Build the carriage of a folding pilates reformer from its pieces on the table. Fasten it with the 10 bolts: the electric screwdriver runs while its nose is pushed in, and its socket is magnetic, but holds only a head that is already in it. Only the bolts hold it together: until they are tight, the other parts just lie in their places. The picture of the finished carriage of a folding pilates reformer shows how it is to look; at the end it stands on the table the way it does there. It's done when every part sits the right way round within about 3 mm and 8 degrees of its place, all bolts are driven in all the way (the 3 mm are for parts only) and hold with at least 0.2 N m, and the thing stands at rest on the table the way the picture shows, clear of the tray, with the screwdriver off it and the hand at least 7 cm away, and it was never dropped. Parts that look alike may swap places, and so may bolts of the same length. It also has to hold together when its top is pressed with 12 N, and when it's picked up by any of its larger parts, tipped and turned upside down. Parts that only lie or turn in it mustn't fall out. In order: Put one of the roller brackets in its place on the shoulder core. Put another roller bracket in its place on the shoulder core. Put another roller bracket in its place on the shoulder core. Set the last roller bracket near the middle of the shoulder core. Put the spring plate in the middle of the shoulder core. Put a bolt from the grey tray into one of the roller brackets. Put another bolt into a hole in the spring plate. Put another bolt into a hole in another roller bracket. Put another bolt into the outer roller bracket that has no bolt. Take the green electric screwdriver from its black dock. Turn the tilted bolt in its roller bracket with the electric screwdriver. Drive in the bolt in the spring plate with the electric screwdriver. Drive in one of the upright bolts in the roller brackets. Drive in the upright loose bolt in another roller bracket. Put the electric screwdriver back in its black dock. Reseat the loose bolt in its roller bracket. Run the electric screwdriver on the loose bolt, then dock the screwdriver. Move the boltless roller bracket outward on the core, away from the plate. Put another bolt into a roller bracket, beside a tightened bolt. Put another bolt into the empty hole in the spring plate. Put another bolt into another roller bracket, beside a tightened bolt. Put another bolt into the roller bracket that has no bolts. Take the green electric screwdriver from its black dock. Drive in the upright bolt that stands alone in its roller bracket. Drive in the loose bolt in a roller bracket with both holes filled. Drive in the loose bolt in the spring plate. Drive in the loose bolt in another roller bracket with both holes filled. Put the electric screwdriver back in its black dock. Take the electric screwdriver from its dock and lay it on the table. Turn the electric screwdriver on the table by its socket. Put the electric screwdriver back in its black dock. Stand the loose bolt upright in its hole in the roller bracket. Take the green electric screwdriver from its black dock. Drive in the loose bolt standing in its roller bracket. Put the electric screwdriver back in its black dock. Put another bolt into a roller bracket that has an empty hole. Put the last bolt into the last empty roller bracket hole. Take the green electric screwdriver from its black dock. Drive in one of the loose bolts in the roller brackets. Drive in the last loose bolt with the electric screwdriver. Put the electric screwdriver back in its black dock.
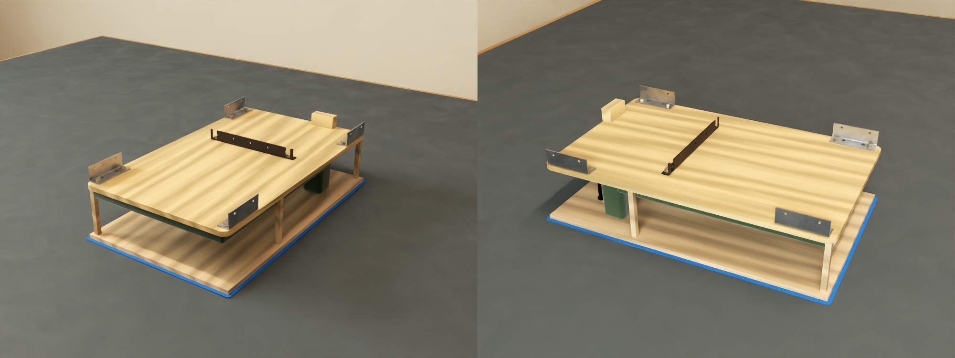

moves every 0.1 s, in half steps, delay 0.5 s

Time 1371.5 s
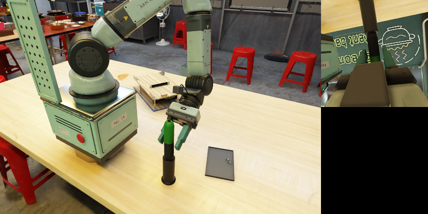C531 R505605366453550427584500446045e519498427

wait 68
R498496501
R498488501
R498478501
R500466500
R503452500
R503440500
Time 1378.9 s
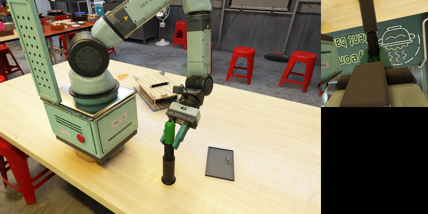C531 R505605366453550427584500446030e519498427

R501434502
R500430503
R501424502
R506430500499500498500
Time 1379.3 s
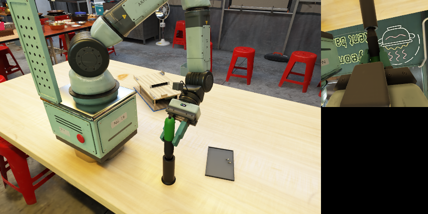C531 R505600367454550427584500446030e514491426

R510446502502500496500
R517470504503496492500
R525496507508494488500
R535526512513492481500
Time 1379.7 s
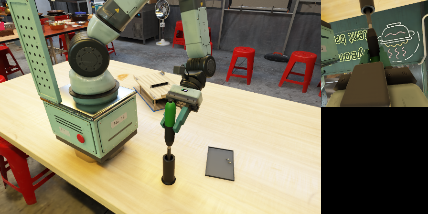C531 R505586367454550427584500446030e503480423

R546552519516490476500e508504493
R551564525519488473500
R552568529522488473500
R554568538523488472500
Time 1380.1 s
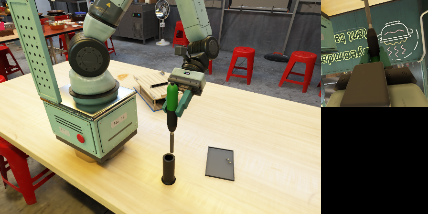C531 R508577368457554428585497448030e496473421

R554566546524490473500
R552560553526490475500
R551552556527490476500
R546550558528492478500
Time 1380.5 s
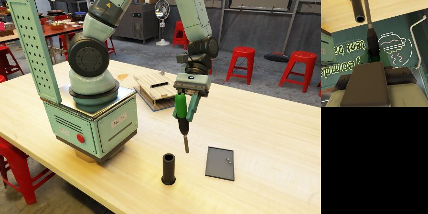C531 R517588372473569433588489453030e498475421

R541552562531494478500
R537552566531494478500
R536546572533496480500
R533542577532496482500
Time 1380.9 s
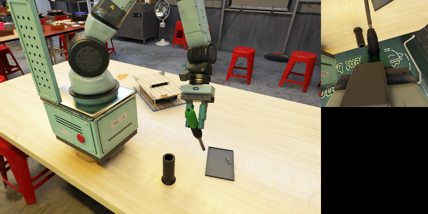C531 R528602381492583445588480457030e502478423

R530536580534496484500
R523532581535496485500
R519524576536498487500
R516520579536498490500
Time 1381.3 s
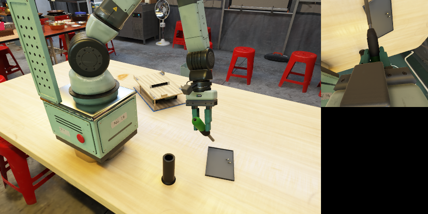C531 R537613395508593464587476456030e506482426

R513514576536498490500
R509510574535500491500e514514495
R505506573534500494500
R504504574536500495500
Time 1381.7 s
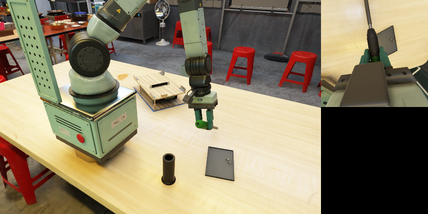C531 R542621411519597488585478453030e509486428

R504504571536500495500
R500506564531500496500
R498508555527500498500
R497514540521500500500
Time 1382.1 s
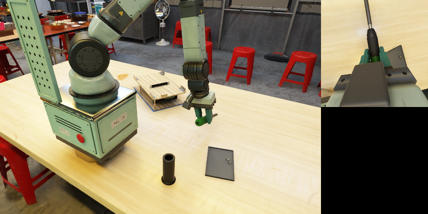C531 R545624427525596513584485448030e512489427

R498524528516500500500
R500530516
R501530507
R500524500502500499500
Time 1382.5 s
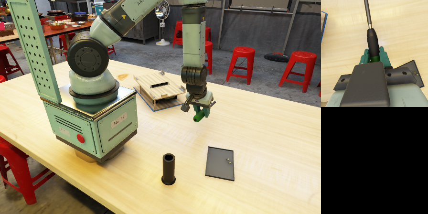C531 R545625442528589535584495446030e516493424

R499518498
R499510498
hold
R500498500
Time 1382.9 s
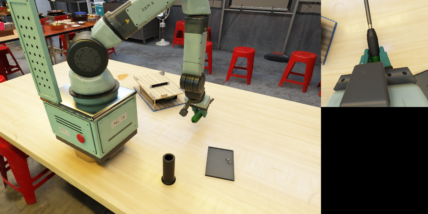C531 R545631447528586543584500446030e521500425

hold
hold
hold
hold
